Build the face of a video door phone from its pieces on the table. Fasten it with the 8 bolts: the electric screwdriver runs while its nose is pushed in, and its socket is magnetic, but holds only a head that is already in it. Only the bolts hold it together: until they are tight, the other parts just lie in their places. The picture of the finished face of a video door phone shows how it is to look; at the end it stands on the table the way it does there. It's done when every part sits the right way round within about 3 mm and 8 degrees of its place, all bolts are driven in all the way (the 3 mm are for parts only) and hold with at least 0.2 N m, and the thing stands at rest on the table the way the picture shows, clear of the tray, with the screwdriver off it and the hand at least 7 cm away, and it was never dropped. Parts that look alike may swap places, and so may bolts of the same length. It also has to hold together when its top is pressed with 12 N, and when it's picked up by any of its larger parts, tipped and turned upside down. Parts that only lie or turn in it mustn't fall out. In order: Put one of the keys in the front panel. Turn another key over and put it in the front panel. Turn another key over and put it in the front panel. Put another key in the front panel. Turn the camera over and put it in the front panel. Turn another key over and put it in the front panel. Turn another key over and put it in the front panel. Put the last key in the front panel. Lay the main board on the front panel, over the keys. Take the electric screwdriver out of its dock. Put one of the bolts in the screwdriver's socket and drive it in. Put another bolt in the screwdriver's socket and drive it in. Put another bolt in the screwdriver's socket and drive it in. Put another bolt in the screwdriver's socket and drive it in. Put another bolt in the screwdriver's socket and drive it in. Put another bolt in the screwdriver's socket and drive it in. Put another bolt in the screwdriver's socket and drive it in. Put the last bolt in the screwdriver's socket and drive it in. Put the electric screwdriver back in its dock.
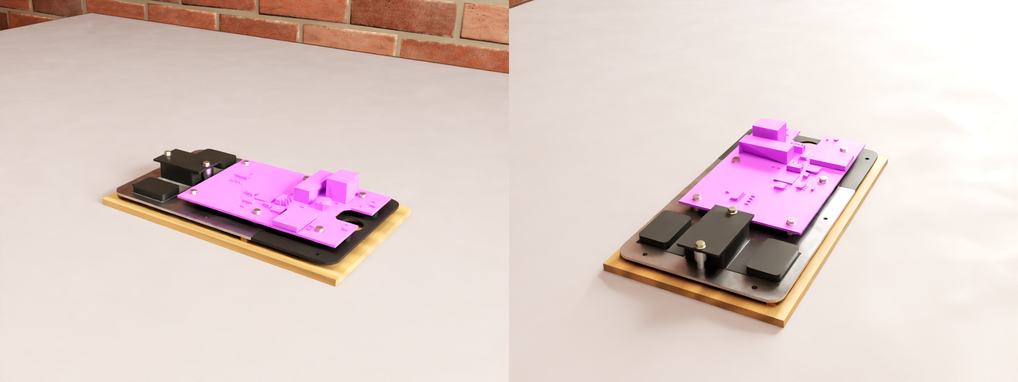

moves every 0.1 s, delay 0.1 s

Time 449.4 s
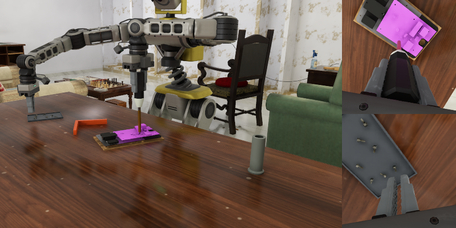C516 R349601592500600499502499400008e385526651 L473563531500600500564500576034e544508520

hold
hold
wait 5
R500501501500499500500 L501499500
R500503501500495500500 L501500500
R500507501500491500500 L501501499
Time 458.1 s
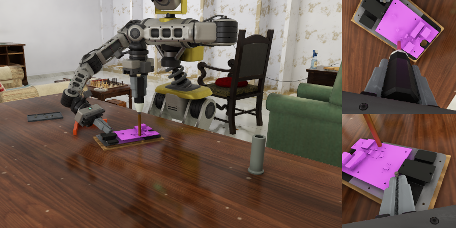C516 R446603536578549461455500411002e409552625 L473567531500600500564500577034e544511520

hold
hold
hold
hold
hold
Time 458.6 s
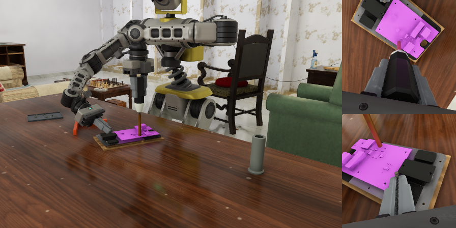C516 R446603536578549461455500411002e409553625 L473568531500600500564500577034e544511520

hold
hold
hold
hold
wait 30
L500502500
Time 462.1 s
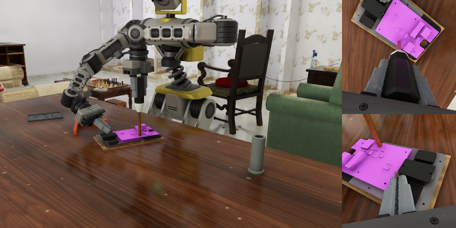C516 R446603536578549461455500411002e409553625 L473567531500600500564500577034e544511520

L500501500
L500497500
L500492500
R498501502 L497485503
R496498503 L493476507
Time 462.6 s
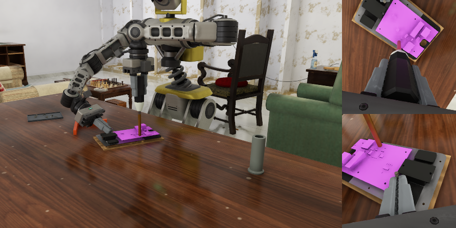C516 R446603536578549461455500411002e409553625 L473564531500600500564500577034e544509520

R494491507500500500500 L489472512
R494483511499500498500 L485469518
R493478521497500495500 L481469523e476481503
R493476530496499492500 L476470528
R496478538495499490500 L473473531
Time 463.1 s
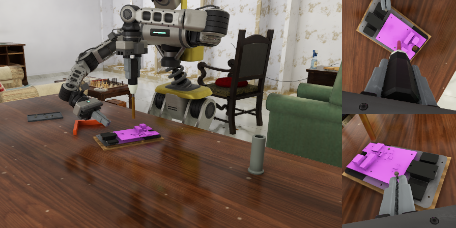C516 R442595544580543459455500411002e400551636 L464549542501600500564500577034e533501522

R500481544495499488500 L472477534
R501487543495500488500 L471482535
R501491538495500490500 L470488535
R501496528496500492500 L473493532
R501498519497500495500 L477495528
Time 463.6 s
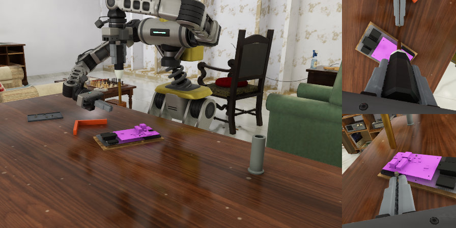C516 R442588563586526457455500411002e396555655 L451541558501600500564499576034e517496526

R501500510499499497500 L483497521
L488498514
L494499507
L498499503
hold
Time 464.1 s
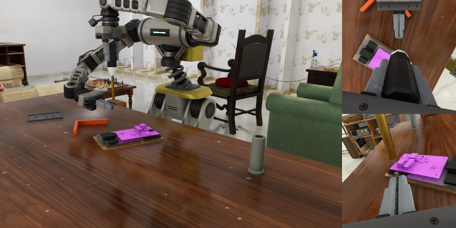C516 R443588567588522457456500410002e396556660 L444541566501600500564500577034e506494532

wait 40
L500499500
L499501500
L498504500500501500500
L496507501
L496508502500501500500
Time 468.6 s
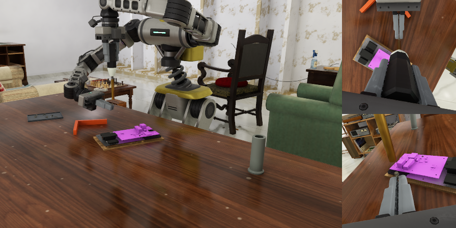C516 R442588567587522457456500410002e396556660 L443542566501600500565500576034e506495532

L497507501e499500501
R500499500 L499505501
hold
L500501501500502501500
L500501500500509501500
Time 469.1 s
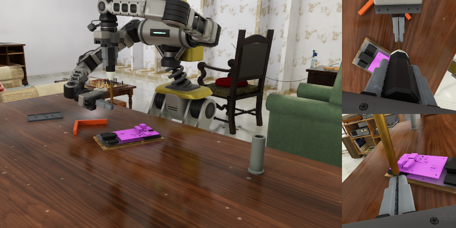C516 R442588567587522457456500410002e396557660 L442545567501600500565500576034e505496532

L500501500500515500500
L500501500500518500500
L500500500500515500500
L500500500500500501500
L500500500500487501500
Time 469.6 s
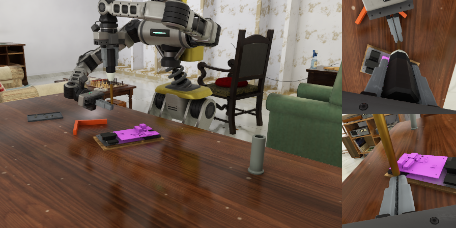C516 R442588567587522457456500410001e396557660 L442546567500600500582500558034e505497532

L500499500500488500500
hold
hold
L500499500
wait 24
R500500500499500500514
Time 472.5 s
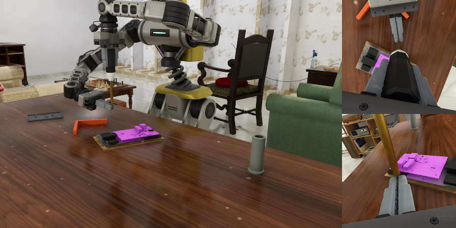C516 R442588567587522457456500410002e396557660 L442546567501600500573499568034e505497532

R500500500499500500507
hold
hold
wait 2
R500500501
R496500502 L500497500
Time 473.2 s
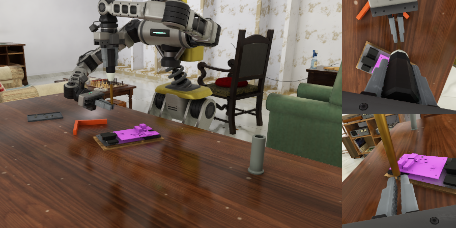C516 R442588567587522457456500410008e396557660 L442546567500600500573500568034e505497532

R491499505501500501500 L500496500
R482499508503500504500 L501495498
R473500512506499508500e488480507 L502496494
R462501517509499512500 L504499485
R454502520512499517500 L507504476
